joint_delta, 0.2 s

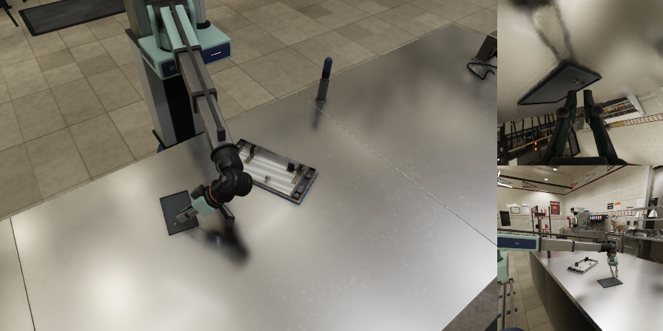R joints 14 83 197 197 -43 -98 -50, 784 -340 803, -39 -60 -69, 64 -72 27, 11. Torso joints 580. Base. Camera 1359 -471 1647, -56 36 -74, 55 84 -1

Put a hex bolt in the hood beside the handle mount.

R534523502502642491661500
